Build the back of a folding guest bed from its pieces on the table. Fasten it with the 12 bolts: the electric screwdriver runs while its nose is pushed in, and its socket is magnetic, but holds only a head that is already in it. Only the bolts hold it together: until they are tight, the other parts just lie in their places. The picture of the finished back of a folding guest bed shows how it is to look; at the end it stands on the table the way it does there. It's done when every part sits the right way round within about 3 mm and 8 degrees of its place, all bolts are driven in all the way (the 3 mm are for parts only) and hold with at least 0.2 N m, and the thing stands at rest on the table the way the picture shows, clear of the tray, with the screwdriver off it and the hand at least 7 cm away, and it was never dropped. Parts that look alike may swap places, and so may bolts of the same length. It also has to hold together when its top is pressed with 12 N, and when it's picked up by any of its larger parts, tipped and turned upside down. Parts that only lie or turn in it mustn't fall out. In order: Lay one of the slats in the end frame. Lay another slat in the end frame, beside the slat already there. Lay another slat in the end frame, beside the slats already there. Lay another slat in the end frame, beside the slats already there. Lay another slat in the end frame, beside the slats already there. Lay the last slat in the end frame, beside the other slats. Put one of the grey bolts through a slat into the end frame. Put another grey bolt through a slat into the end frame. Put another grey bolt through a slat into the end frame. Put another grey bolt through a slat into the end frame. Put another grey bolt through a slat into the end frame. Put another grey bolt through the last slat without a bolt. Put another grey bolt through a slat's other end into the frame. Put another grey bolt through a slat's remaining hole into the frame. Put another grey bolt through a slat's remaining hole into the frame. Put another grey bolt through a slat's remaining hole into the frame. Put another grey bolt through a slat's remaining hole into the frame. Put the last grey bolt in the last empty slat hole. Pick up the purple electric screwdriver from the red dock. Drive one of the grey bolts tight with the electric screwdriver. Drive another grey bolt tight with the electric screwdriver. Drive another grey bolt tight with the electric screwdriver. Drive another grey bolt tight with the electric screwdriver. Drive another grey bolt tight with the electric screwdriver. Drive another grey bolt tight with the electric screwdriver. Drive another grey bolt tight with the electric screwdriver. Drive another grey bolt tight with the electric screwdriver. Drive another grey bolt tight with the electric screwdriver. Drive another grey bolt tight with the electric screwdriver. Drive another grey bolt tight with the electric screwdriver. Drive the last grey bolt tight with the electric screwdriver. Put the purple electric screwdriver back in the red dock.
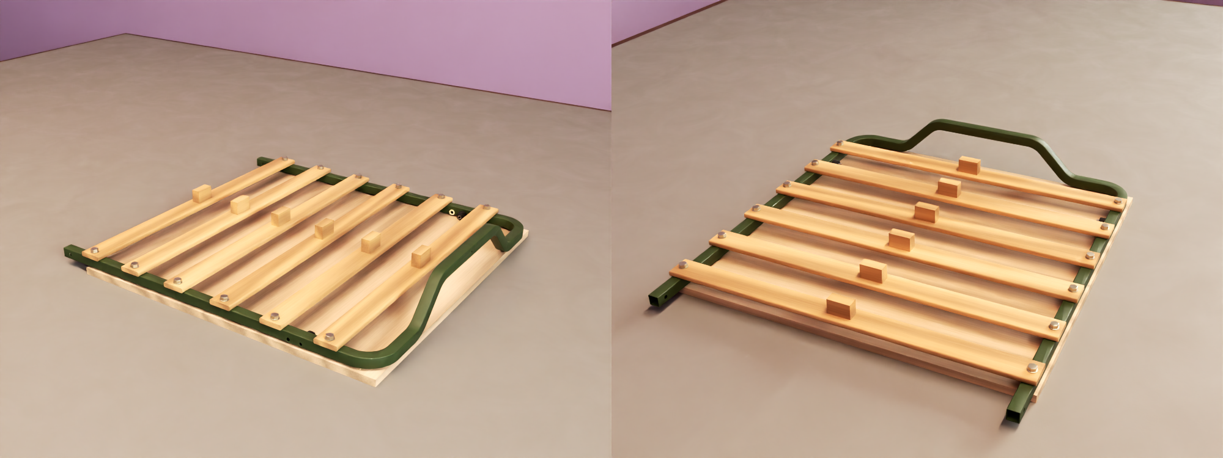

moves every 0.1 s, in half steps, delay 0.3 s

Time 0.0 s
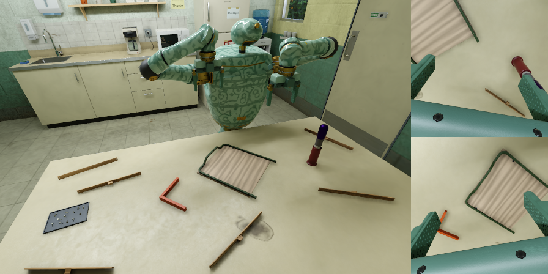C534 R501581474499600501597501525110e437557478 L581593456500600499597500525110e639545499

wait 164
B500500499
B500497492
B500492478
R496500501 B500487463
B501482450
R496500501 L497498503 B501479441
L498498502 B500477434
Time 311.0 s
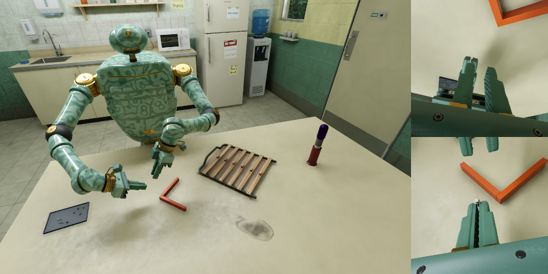C534 R436654396577551539545500411002e344610426 L441644397455587480542501409015e500616468

R498500500 L500500500
hold
hold
hold
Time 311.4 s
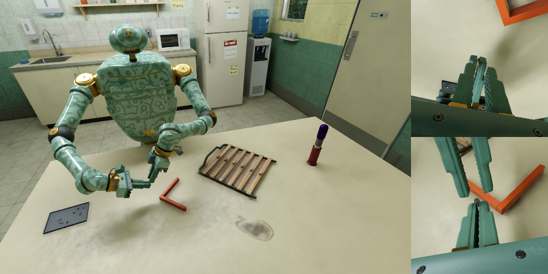C534 R437654397579549538543501410002e344611426 L439647397455587480541500409015e499617468

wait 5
L498500502500500500497
L494504501
L490508500
L488510501
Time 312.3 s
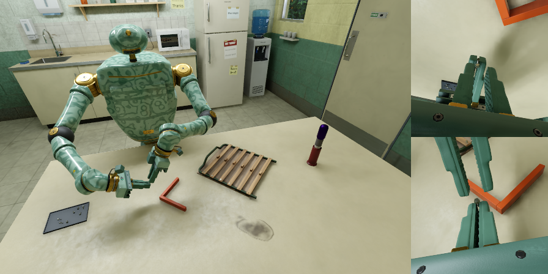C534 R437654396579549538543501410002e344611426 L439648397455587479541500409014e499618468

L490508502
L494504501
L498502500
hold
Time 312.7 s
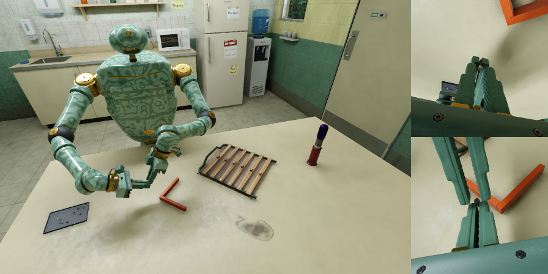C534 R437654396579549538543501410002e344611426 L437650397455587480541500409012e498619468

hold
L500498502500500500497
hold
L500500500500500500497
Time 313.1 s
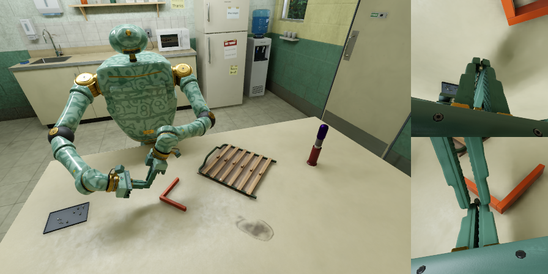C534 R437654396579549538543501410002e344611426 L437650396455587479541500409012e498619468

hold
L498500502
hold
L498500502500500500497
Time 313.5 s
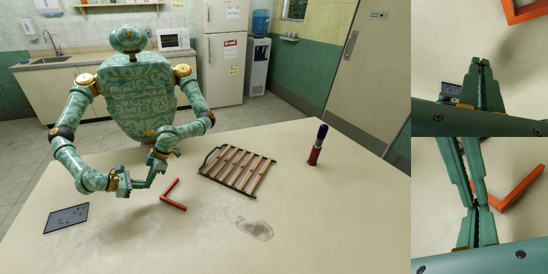C534 R437654396579549538543501410002e344611426 L437650396455587479541500409006e498619468

R500498500500502500500
hold
L498500502500502500505
hold
hold
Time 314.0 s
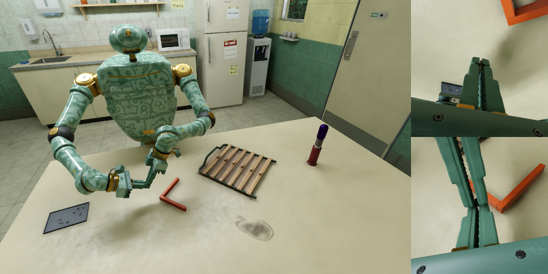C534 R437654396579549537542501409002e343611426 L437650396455587479542500409005e498619468

hold
hold
hold
hold
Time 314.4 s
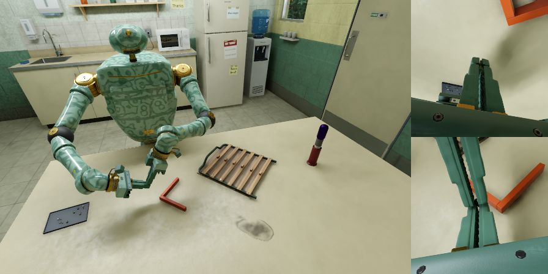C534 R437654397579549537542501409002e343611426 L437650396455587479541500409005e498619468

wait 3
R502498500500500500514
R502498500500500500507
R500498502
hold
L500498500
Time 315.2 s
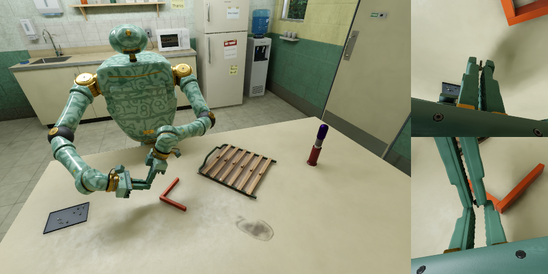C534 R437654396579549538543501410009e344611426 L437650397455587480541500409005e498619468

R491500498
R480502492
R464502486501506504500
R450502479504512509500 L500498502500498500500
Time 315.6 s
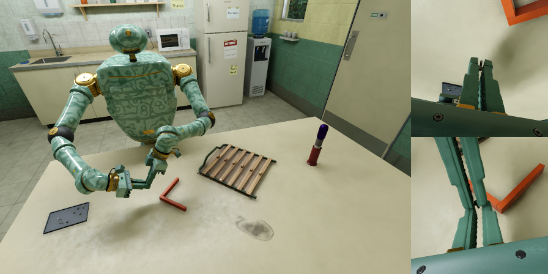C534 R437654396579549537542501409008e343611426 L437650396455587480541500409005e497619468

R437506475510528518500 L511500502500494500500
R429508475515544529500 L527504502500486500500
R422508475517554537500 L552504503500474500500e529514528
R418504474518560541500 L575506505500464500500
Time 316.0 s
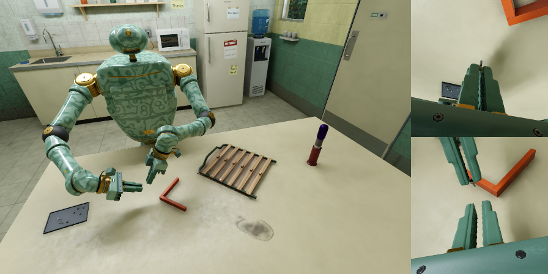C534 R426655392579554530531508405008e334609427 L438650396455587479543500410005e498619469

R419504476520562543500 L587506505500458500500
R417504478520562543500e457438502 L593502501500456500500
R414502481520562543500 L595502501500456500500
R410500482522562542500 L596502499500454500500
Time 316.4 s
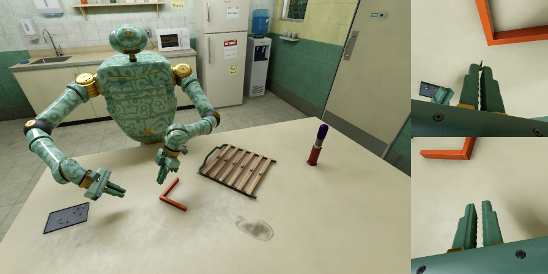C534 R408657386567574506483523404008e318600429 L453652397462587468564500423005e507621476

R412500481522562542500 L596502499500454500500
R411500479520562545500 L593504501500454500500
R412500481520560545500 L593504503500456498500
R415498487520560543500 L597504502500456498500
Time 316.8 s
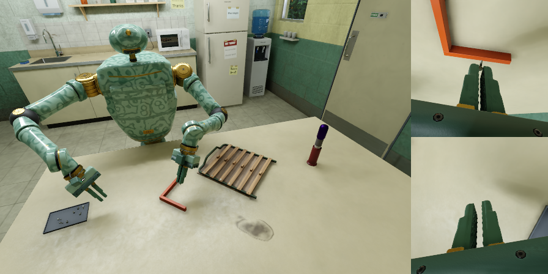C534 R389658381540591494435524428008e313588429 L474652397475587457587501450005e516621485

R432506491516550535500 L595506503500454500500
R452520495513536528500 L592506508500454500500
R472532496508522517500 L591504512500454498500
R487538499 L593502514500454498500
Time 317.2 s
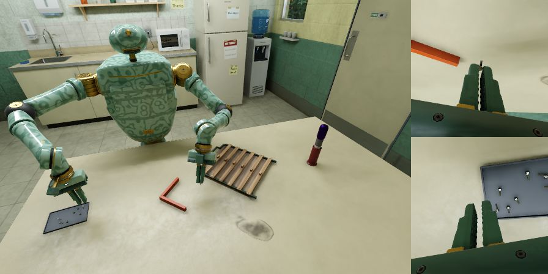C534 R371659378509600496406507466008e316582427 L495653397491587451599501483005e522620491

R496530501 L594502509500454500500
R502514502500500502500 L594504505500456500500
R502504502 L583508506500460498500
L568514509500466498500
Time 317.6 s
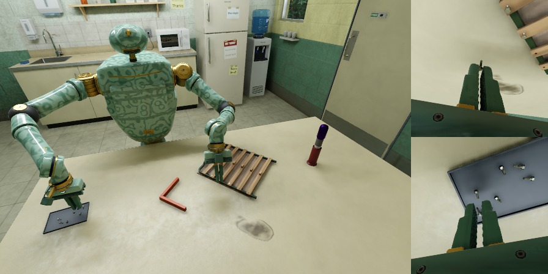C534 R367666377502600499403501475008e319585426 L516655399509587451598500518005e526618496

L543522509500478500500
L520526506500490500500
L507522503
L500512502
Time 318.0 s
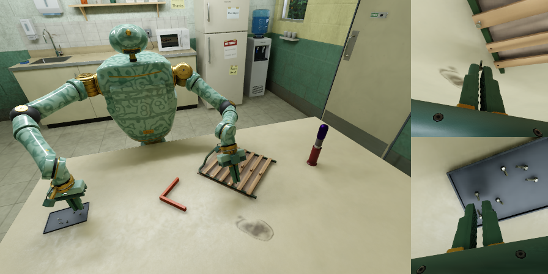C534 R367667377501600500403501475008e319585425 L531658400521587454591500542005e526618497

L498504502
hold
L498500500
hold
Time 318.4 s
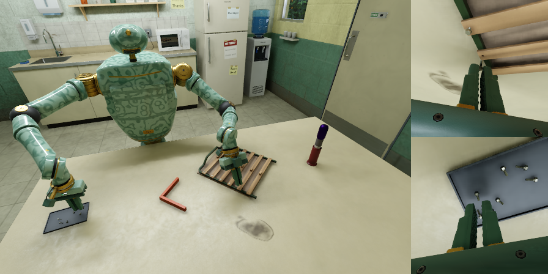C534 R367667377501600500403501475008e319585425 L531661401522587455590500543005e526619497

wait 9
L502504500
L506510499
L504510501
L502504502
L500500502
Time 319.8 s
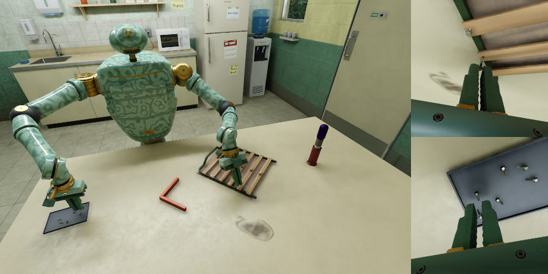C534 R367667377501600500403501475008e319585425 L532662400522587455590500543005e526619497

hold
hold
hold
hold
hold
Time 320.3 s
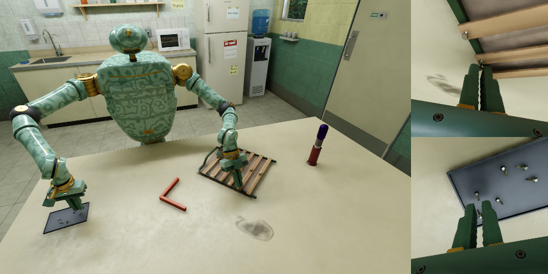C534 R367667377501600500403501475008e319585425 L532664401522587455590500543005e526620497

L500500500
L500502500
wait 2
L498502500
hold
L500502500
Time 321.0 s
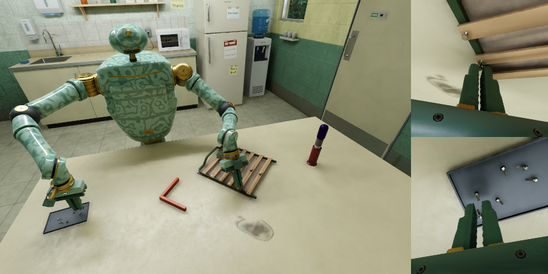C534 R367667377501600500403501475008e319585425 L532664400522586455590500543005e525620497

L502502502
hold
L500502502
hold
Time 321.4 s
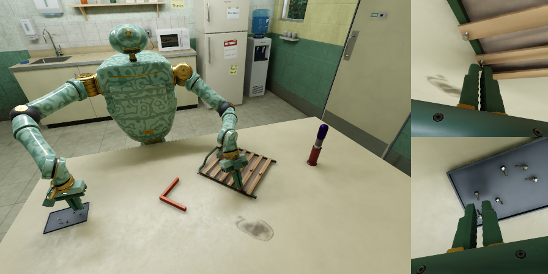C534 R367667377501600500403501475008e319586425 L532664400522586455590500543005e525620497

L498500502
hold
hold
L500502502
hold
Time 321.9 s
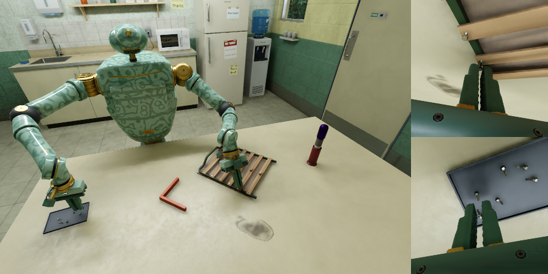C534 R367667377501600500403501475008e319586425 L532664401522586455590500543005e525620497

L498500502
hold
hold
L498502500
hold
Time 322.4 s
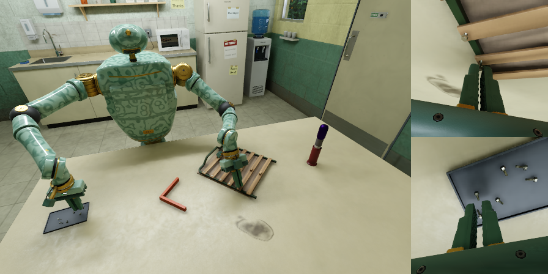C534 R367667377501600500403501475008e319586425 L532664401522586455590500543005e526620498

L500500498
hold
L502500500
hold
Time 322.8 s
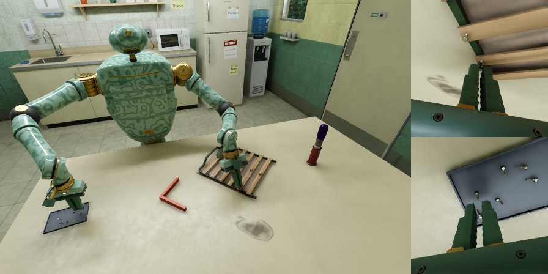C534 R367667377501600500403501475008e319585425 L532664401522586455590500543005e525620497

L502500502
hold
hold
hold
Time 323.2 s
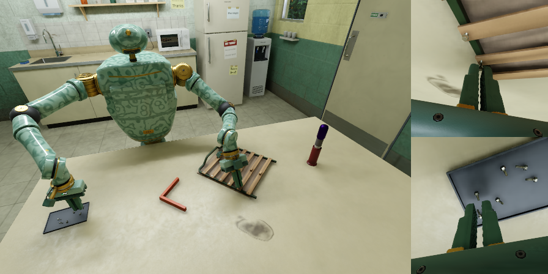C534 R367667377501600500403501475008e319586425 L532664400522587455590500543005e525620497

hold
hold
Le473536498
hold
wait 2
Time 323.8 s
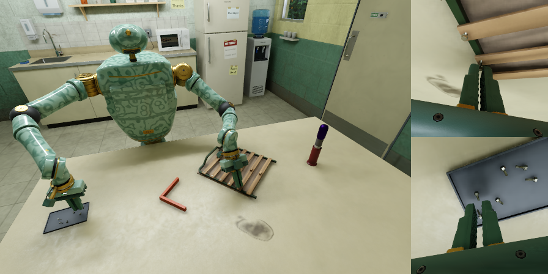C534 R367667377501600500403501475008e319586425 L532664400522586455590500543005e523623497

hold
L498500502
L498500500
hold
L500502498
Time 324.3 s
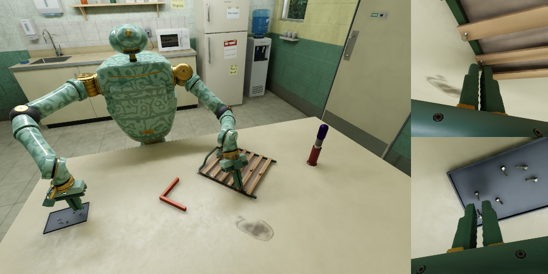C534 R367667377501600500403501475008e319586425 L532664401522587455590500543005e522624497

L502500498
hold
L502500500
L502500502
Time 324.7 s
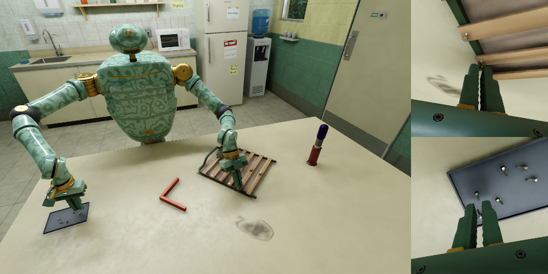C534 R367667377501600500403501475008e319586425 L532664400522587455590500543005e522624497

hold
L501500504
hold
L498500502
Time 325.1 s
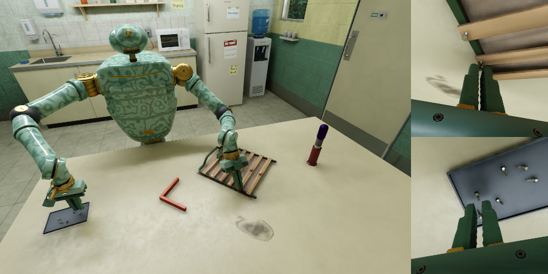C534 R367667377501600500403501475008e319586425 L532664400522587455590500543005e522624497

L498502502
L498502502
L498502502
hold
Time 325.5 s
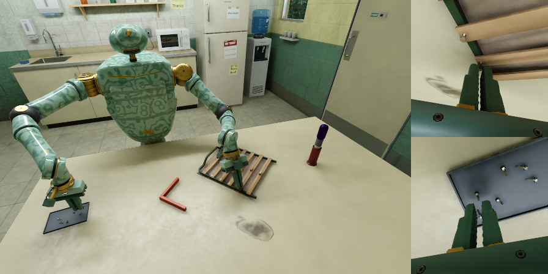C534 R367667377501600500403501475008e319586425 L532665401522587455590500543005e522624497

L500500498
L500500498
L500502500
hold
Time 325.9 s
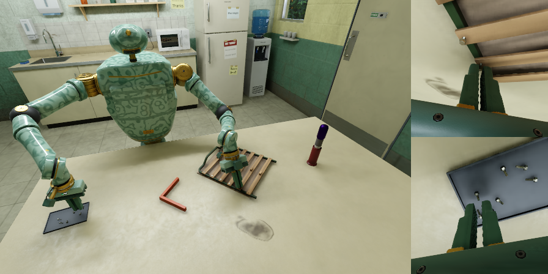C534 R367667377501600500403501475008e319586425 L532665401522587455590500543005e522625497

hold
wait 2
Le483520498
hold
hold
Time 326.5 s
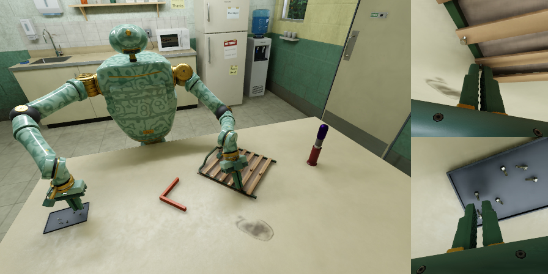C534 R367667377501600500403501475008e319586425 L532665401522586455590500543005e522625497

hold
L498500500
hold
hold
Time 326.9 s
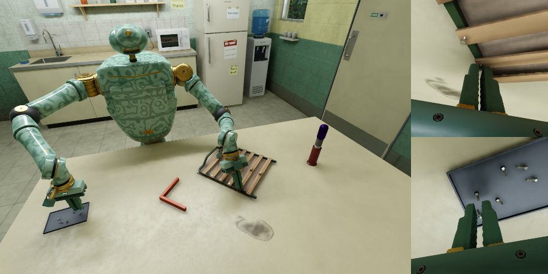C534 R367667377501600500403501475008e319586425 L532665401522587455590500543005e520627497

L500500500
hold
L498500502
hold
L498500500
hold
L500500498
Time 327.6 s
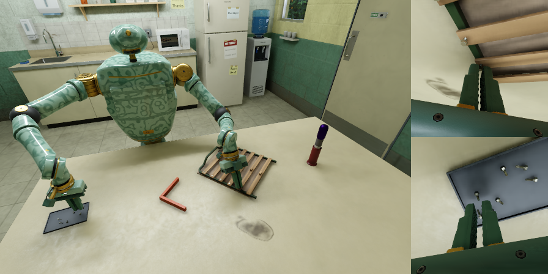C534 R367667377501600500403501475008e319586425 L532665401522587455590500543005e520627497

hold
L502502500
L502500500
L502500500
hold
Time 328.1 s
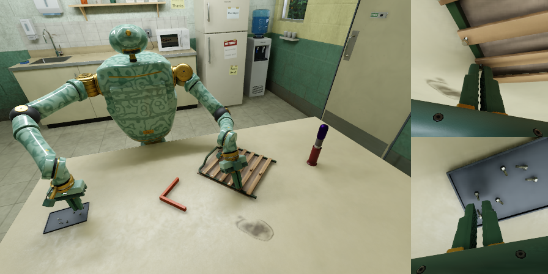C534 R367667377501600500403501475008e319586425 L532665400522587455590500543005e520627497

hold
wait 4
Le487512499
hold
L500500502
